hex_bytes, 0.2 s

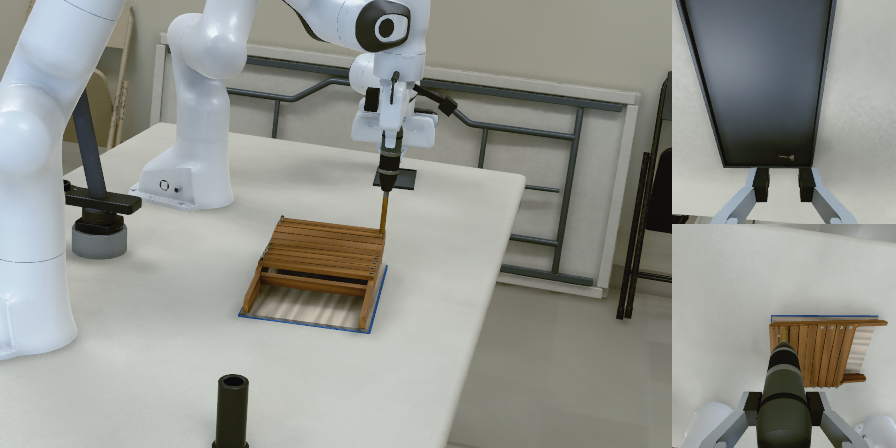R 138 489 1834, 0 100 0, -14 0 -99, 37. L 189 712 2483, 0 100 0, -99 0 11, 25. Camera 751, 3 34 94, 100 -8 0

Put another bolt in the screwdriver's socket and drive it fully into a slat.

800800800800800800FBE800800800800800800B13
